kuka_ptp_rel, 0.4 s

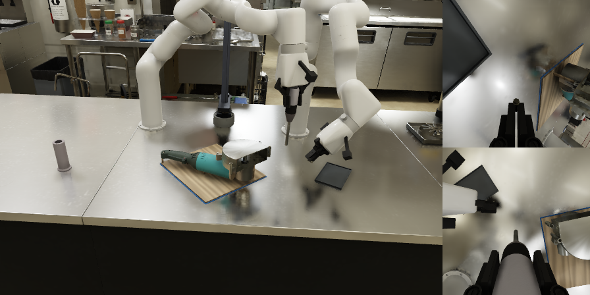R joints 95 41 -55 69 29 75 17, 391 240 279, 17 10 -98, 48 -88 -1, 38. L joints -20 2 -4 150 59 55 -42, 403 338 75, 20 -68 -71, 41 -60 69, 2. Camera 1468 48 674, -88 -3 -48, -5 100 3

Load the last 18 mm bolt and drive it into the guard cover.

R: GRIP(0.0)
L: PTP_REL {A1 -1.30, A2 2.37, A3 -0.76, A4 -0.95, A5 0.51, A6 4.77, A7 -17.64}
L: GRIP(0.0)
